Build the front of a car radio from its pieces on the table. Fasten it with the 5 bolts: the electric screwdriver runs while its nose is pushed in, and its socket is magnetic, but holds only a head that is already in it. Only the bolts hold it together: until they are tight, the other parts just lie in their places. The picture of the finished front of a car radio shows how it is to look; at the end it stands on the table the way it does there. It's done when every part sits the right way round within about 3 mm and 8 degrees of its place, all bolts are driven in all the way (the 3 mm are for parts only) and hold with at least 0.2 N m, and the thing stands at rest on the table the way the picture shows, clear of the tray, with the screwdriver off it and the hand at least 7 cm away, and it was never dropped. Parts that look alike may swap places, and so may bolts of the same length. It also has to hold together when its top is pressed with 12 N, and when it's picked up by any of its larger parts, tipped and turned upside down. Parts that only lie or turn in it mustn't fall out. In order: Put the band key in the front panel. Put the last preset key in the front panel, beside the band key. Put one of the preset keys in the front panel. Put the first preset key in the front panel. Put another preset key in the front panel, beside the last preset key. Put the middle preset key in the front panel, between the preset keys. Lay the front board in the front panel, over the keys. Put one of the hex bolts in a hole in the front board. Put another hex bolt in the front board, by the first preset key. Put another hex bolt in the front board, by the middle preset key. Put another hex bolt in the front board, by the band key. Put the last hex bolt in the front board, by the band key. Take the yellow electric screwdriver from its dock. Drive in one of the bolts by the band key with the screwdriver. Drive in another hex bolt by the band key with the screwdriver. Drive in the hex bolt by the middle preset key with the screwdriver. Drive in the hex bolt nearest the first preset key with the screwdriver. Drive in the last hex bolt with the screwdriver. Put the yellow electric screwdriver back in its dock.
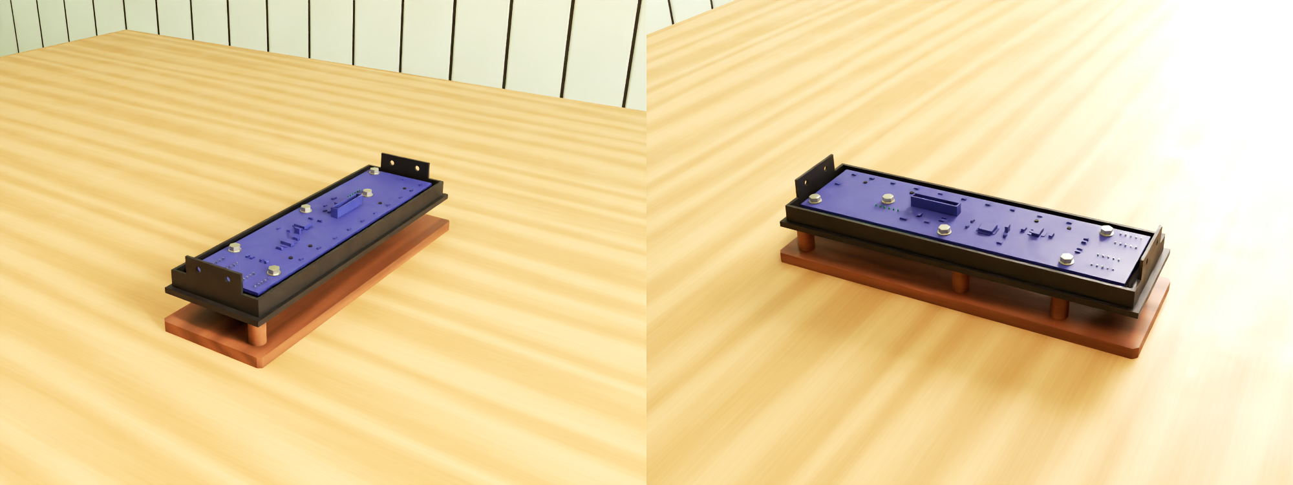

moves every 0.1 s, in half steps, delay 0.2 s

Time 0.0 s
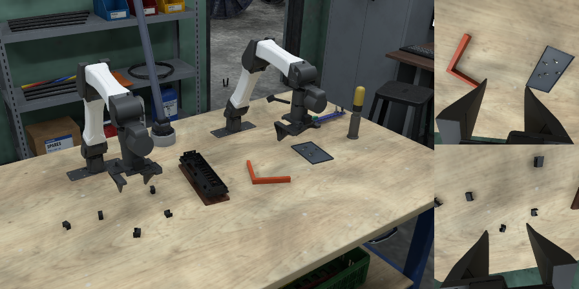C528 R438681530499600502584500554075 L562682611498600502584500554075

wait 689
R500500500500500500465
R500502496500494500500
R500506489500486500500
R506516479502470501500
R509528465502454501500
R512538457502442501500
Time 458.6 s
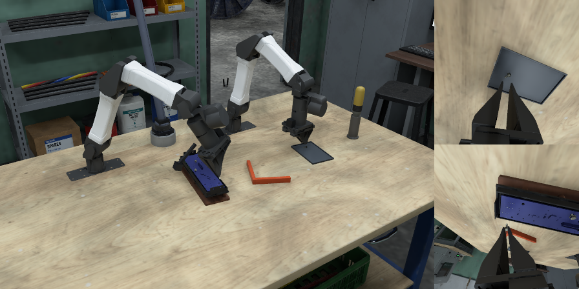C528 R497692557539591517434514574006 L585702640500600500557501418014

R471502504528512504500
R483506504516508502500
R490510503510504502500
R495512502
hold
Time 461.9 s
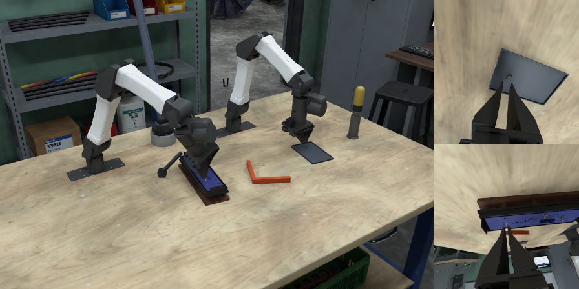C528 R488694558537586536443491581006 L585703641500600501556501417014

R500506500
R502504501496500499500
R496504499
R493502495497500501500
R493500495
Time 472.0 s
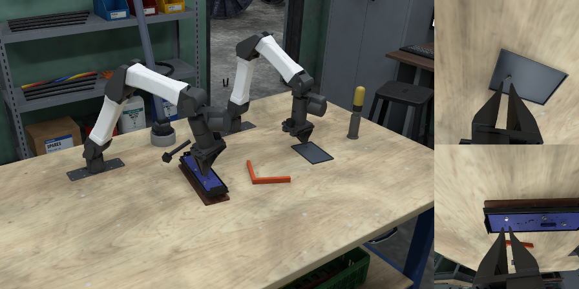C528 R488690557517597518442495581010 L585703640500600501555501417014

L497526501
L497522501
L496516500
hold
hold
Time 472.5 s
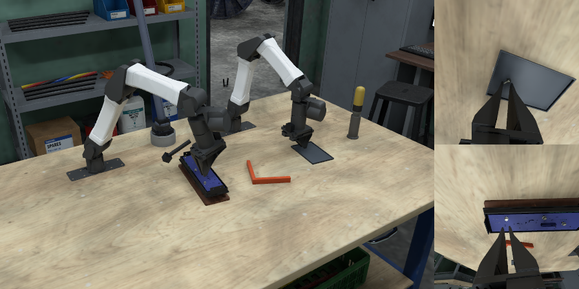C528 R488690557517597518442495581010 L585708640500600501556500417014

hold
hold
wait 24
L498508499500500500485
hold
hold
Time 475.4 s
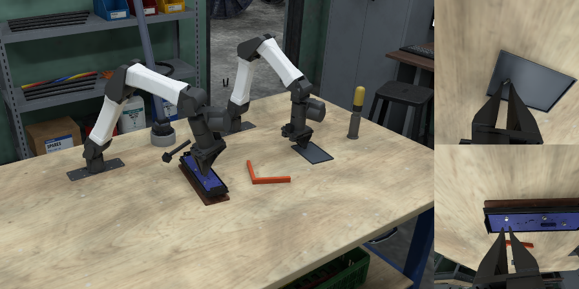C528 R488690557517597518442495581010 L585708640501600501556501417014

L493508502501500503500
R504496500496498499503 L495506502
R515500499491494496500 L495500502
R530504499481490493500 L494492500501498503500
R554508503466480489500 L489480496499492504500
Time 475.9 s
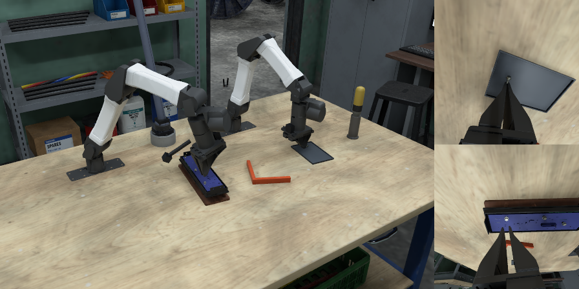C528 R488690557517597518442495581010 L585708640501600500556500417002

R573510510452474486500 L485470484497482503500
R587508520442470483500 L472470466494466504500
R591502530441470482500 L459476450491452507500
R593500543437472480500 L443482442491442512500
R587498558438476479500 L433488440494440517500
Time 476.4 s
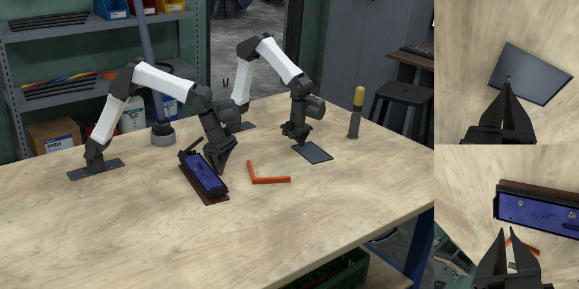C528 R502692558527596491430526567013 L581704637498600499565501424002

R572498574440480477500 L426490440497438518500
R559494586442482478500 L423488439499436521500
R541492595446486478500 L416486439502438522500
R527492600449492477500 L413484442504440523500
R506498598455496479500 L411480441507440522500
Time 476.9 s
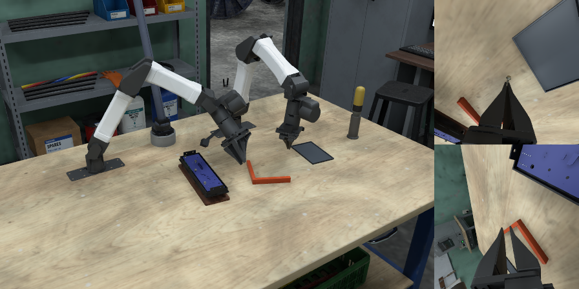C528 R523689573551572453431567527013 L565701623487599490594509467002

R492506589462498481500 L412478443510440523500
R482510564475498488500 L412476445512444524500
R483508545484500492500 L413476448514446525500
R487504529489500496500 L420474453515452523500
R493504519493500497500 L432476459514458520500
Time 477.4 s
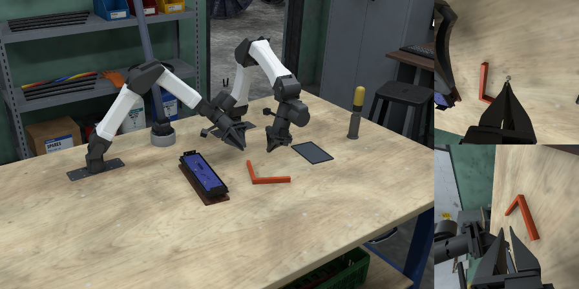C528 R526688595564542436444583498013 L543696609474596487594528518002

R495504509 L448482468511470515500
L464488478509480510500
L475494486506488507500
L484496492503492503500
L491498496
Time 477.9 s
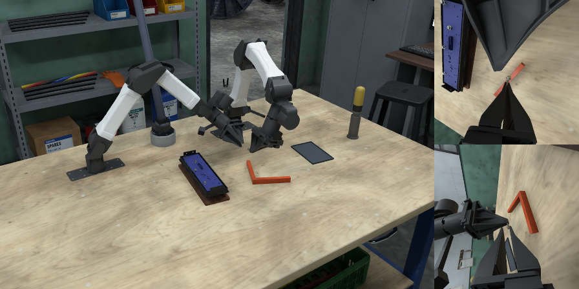C528 R524688599566536434447585494013 L528690599464593487578537550002

hold
hold
hold
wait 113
R500508500497500501500
R501508498
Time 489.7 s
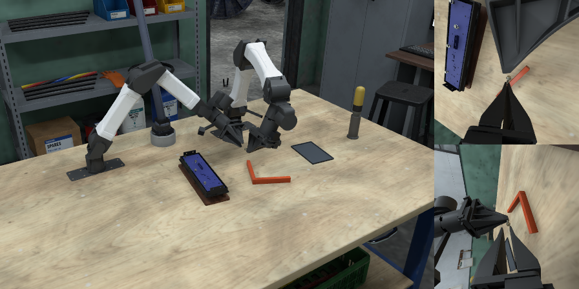C528 R524688599566536434447585494013 L526690599464592487576537553002

R502508501496500499500
R503508499495500496500
R504510495493500495500
R504508495493498495500
R505508493493498495500
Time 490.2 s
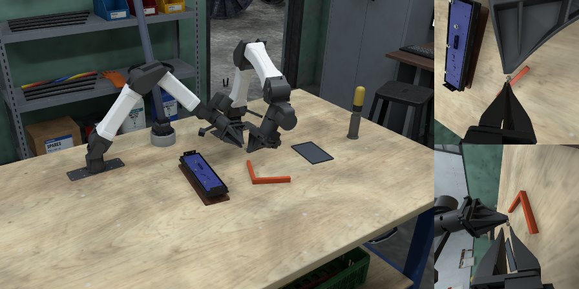C528 R525689599567534433449586492013 L526690599464592487576537553002

R505506493493500495500
R505508493493500495500
R505508493494498493500
R505508491
R507508494495500496500
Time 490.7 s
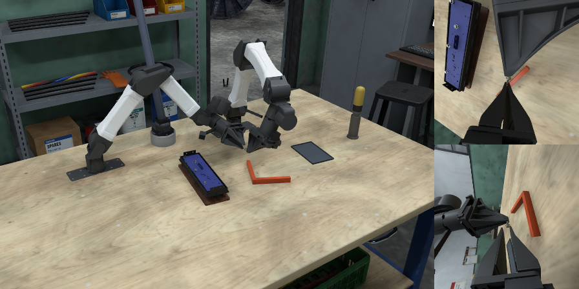C528 R526690598569527433454588487013 L526690599464592487576537553002

R507508494493500495500
R506508496493500495500
R502506494
R501506496496500499500
hold
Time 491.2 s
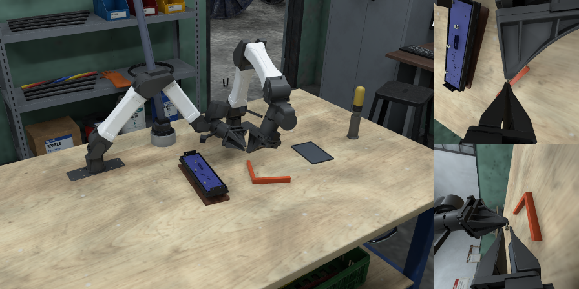C528 R528691597571522433457589484013 L526690599464592487576537553002

R500506496498500499500
hold
hold
hold
hold
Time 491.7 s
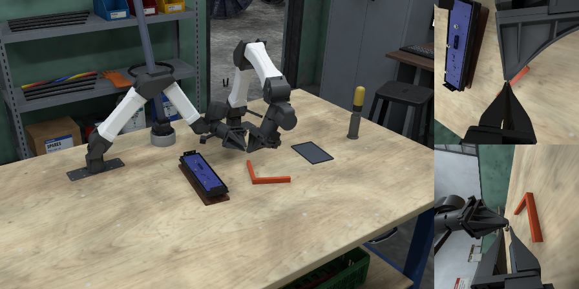C528 R528691597571520433458589482013 L526690599464592487576537553002

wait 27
R499506497499500502487
hold
hold
hold
L498498499501500503515
L498498499501500503510
hold
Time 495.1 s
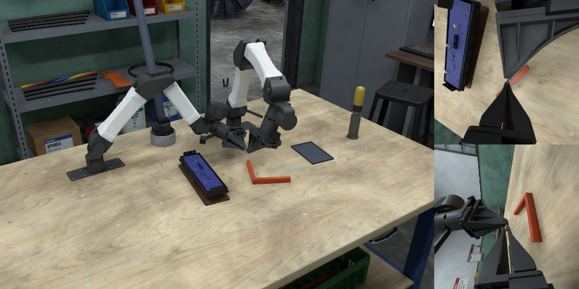C528 R528691597571520433458589482006 L527690599464592487577537553001

L496500499
L498498499
L507492498500498500500
L517486496499496497540
L543484495500492489540
L570490496503484480540
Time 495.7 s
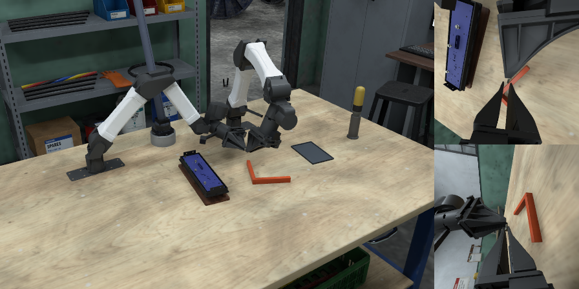C528 R528691597571520433458589482006 L527689599464592487576537553014

L594502501505474470520
R501502496500500500500 L610514507505466463500
R506494489505500498500 L620518515505462459500
R515488478512500496500 L623514521505460459500
R526478454526500493500 L619504525505458459500
